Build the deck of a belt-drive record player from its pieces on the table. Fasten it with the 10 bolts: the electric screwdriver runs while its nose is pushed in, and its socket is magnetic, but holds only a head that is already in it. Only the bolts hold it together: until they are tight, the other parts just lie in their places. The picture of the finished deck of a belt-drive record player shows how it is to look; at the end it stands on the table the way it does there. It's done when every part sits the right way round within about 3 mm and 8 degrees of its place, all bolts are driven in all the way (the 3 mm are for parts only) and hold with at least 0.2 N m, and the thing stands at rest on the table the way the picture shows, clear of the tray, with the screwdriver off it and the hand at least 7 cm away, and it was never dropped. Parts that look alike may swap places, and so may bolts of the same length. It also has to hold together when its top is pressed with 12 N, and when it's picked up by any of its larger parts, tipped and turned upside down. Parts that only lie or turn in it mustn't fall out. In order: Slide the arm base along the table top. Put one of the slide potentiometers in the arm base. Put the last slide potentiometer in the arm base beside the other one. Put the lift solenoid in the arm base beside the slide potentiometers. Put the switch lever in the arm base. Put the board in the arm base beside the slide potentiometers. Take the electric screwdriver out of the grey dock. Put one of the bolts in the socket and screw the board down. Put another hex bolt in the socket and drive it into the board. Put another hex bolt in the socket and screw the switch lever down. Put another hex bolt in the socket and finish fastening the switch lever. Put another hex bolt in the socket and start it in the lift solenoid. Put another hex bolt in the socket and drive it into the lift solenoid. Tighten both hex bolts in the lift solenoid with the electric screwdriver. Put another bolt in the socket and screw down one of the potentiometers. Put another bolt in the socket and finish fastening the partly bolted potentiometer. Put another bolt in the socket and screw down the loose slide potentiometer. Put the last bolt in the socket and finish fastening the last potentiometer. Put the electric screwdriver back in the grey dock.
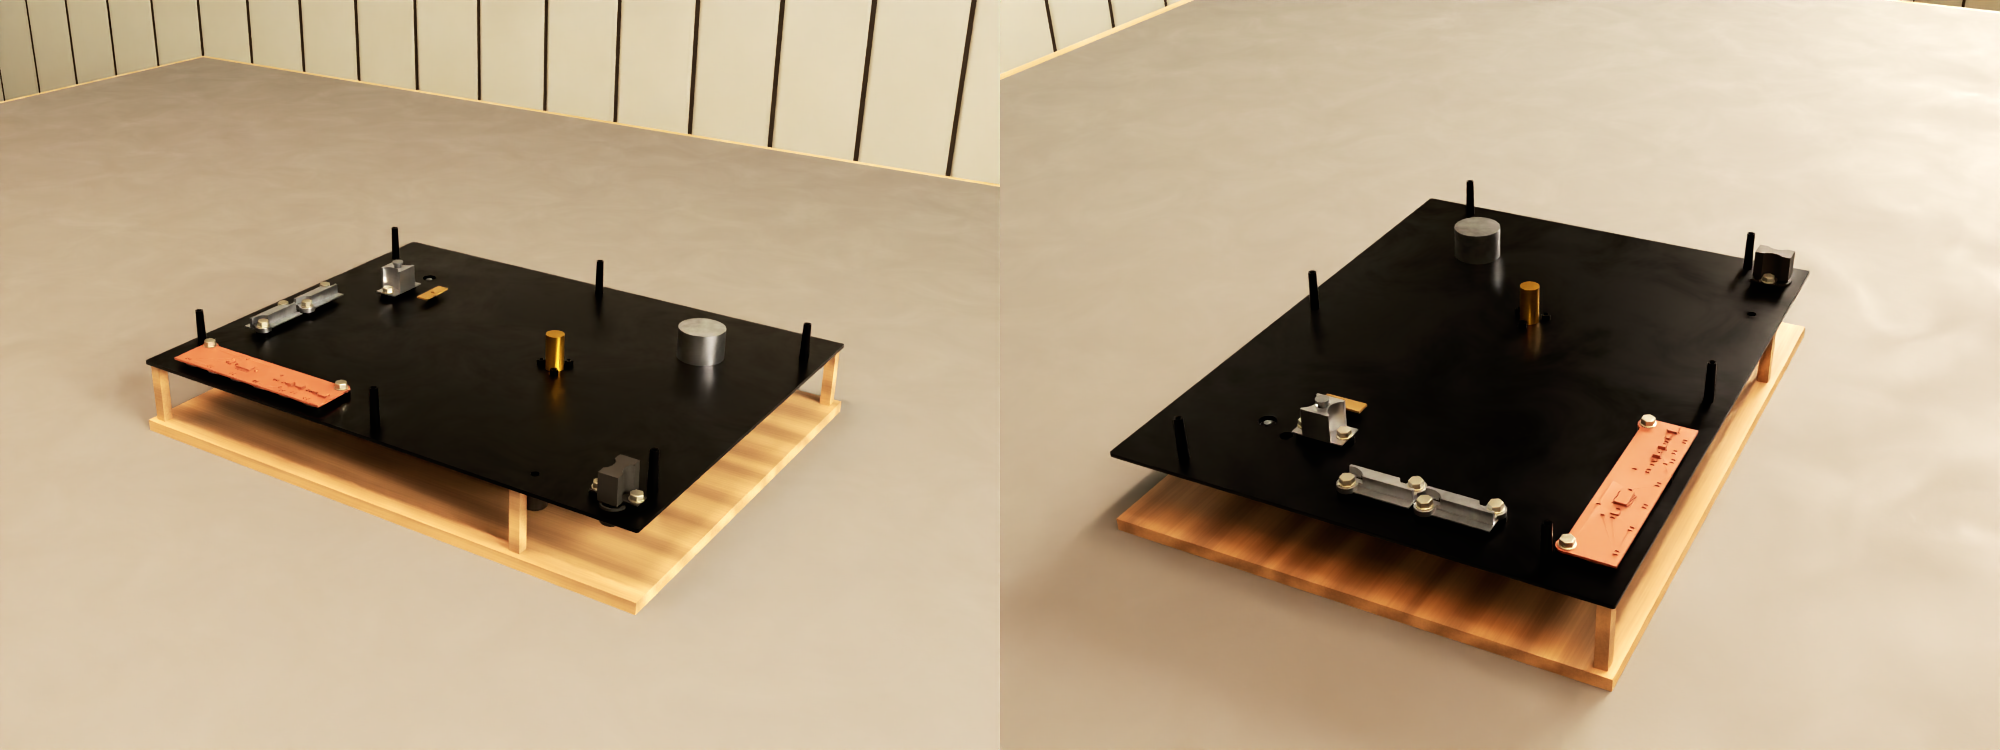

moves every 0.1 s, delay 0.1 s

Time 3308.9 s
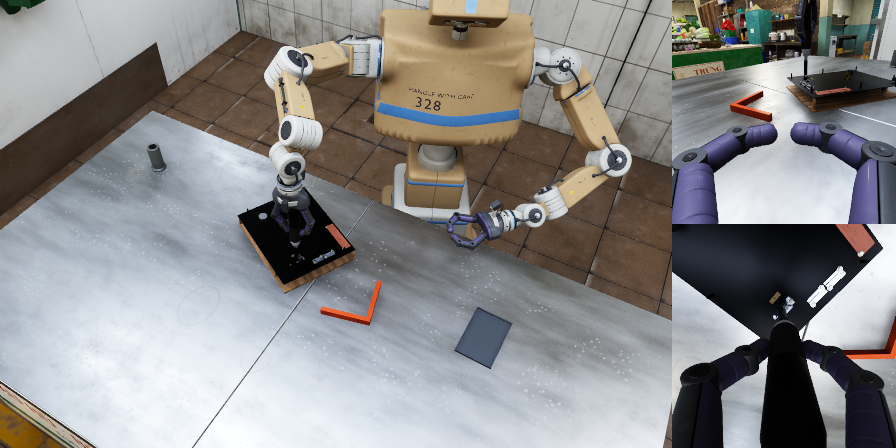C548 R475773491502600497592497461022t500482645i500521646e473691545 L577788498403503475475500597009t500513630i500487631e690764545

R500499501500519500500
R501499502500519500500
R501499502500518500500
R501499502500519500500e503501498
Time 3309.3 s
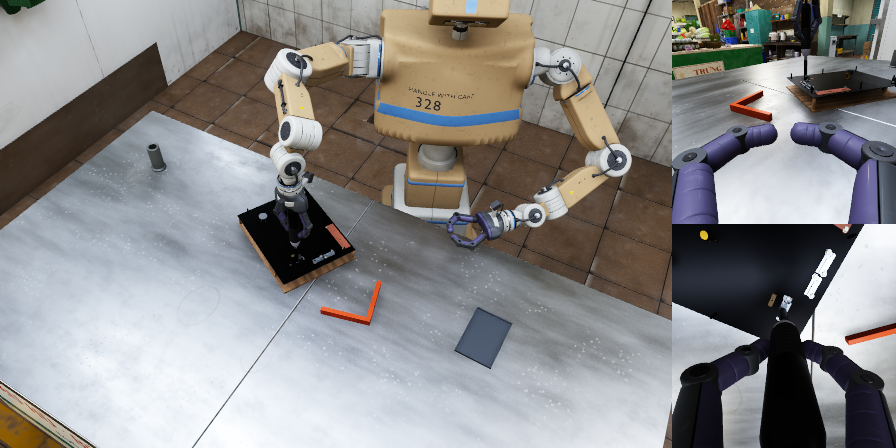C548 R475773490501600497577497437022t500482645i500521646e473693544 L577788498403503475475500597009t500513630i500487631e690764545

R501499501500519500500
R501498501500518500500
R501498501500517500500e503500498
R501499502500506500500
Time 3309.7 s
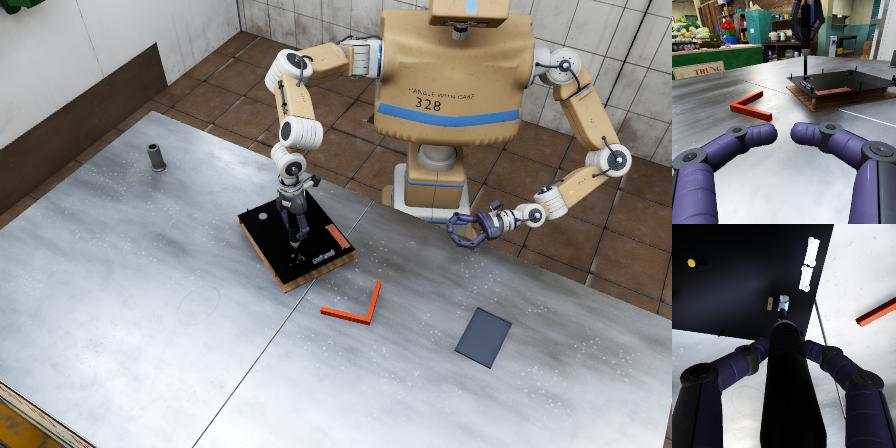C548 R476773490500600497558497418022t500482645i500521646e474693544 L577788498403503475475500597009t500513630i500487631e690764545

R501499502500492500500
R501499502499483500500
R500499502499481500500
R500499502500481500500
